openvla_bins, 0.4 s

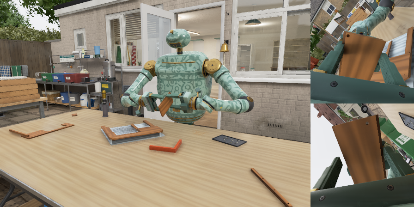R 47 1 1167, 82 11 -56, 30 76 58, 81. L 85 -13 1175, -84 -8 53, 29 76 58, 67. Base. Camera 1182, -2 -98 -19

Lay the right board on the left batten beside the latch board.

128 128 128 128 128 128 146 128 128 128 128 128 128 144 128 128 128
